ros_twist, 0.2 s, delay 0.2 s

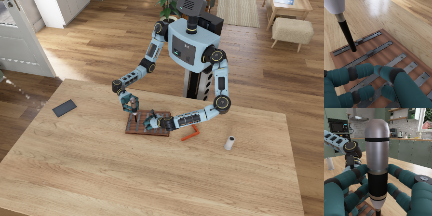R 569 32 203, 16 99 -1, 99 -16 0, 26, tips 19 -22 130, 19 21 130, -19 21 131, -19 -21 130. L 512 86 78, 7 -82 -57, -100 -9 0, 0, tips 1 0 132, 19 -13 105, -19 -13 106, -19 13 106. Base. Camera 991 729 1166, -44 -46 -77, -72 69 -1

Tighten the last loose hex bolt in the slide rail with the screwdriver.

right_twist: {linear: {x: 0.000, y: 0.000, z: 0.000}, angular: {x: 0.00, y: 0.00, z: 0.00}}
right_gripper: {position: 0.011}
right_thumb: {thumb_x: 0.000, thumb_y: 0.000, thumb_z: 0.000}
right_index: {index_x: 0.000, index_y: 0.000, index_z: 0.000}
right_middle: {middle_x: 0.000, middle_y: 0.000, middle_z: 0.000}
right_ring: {ring_x: 0.000, ring_y: 0.000, ring_z: 0.000}
left_twist: {linear: {x: 0.000, y: 0.000, z: 0.000}, angular: {x: 0.00, y: 0.00, z: 0.00}}
left_gripper: {position: 0.000}
left_thumb: {thumb_x: 0.000, thumb_y: 0.000, thumb_z: 0.000}
left_index: {index_x: 0.000, index_y: 0.000, index_z: 0.000}
left_middle: {middle_x: 0.000, middle_y: 0.000, middle_z: 0.000}
left_ring: {ring_x: 0.000, ring_y: 0.000, ring_z: 0.000}
cmd_vel: {linear: {x: -0.047, y: 0.116}, angular: {z: 0.00}}
